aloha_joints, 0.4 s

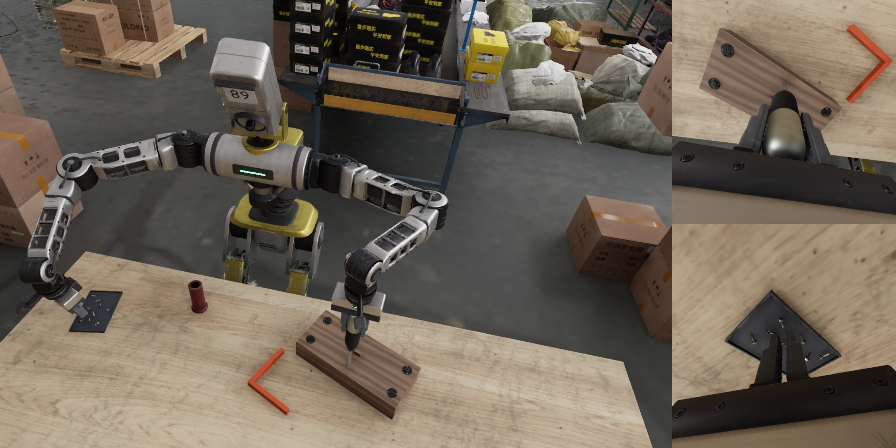R joints 84 58 -109 72 -78 77 30, 442 -410 38, -20 8 -98, -33 -94 -1, 7. L joints 104 66 -98 97 -84 94 26, 442 359 226, 0 0 -100, -7 -100 0, 36. Torso joints 387. Base. Camera 1074 384 1077, -75 -11 -65, -20 98 7
[1.820, 1.158, -1.716, 1.692, -1.466, 1.639, 0.460, 0.32, 1.467, 1.019, -1.903, 1.248, -1.365, 1.335, 0.518, 0.06, 0.387, 0.000, 0.000, 0.000]

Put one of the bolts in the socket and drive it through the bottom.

[1.812, 1.160, -1.720, 1.693, -1.469, 1.628, 0.458, 0.23, 1.467, 1.017, -1.903, 1.246, -1.365, 1.337, 0.518, 0.08, 0.387, 0.000, 0.000, 0.000]
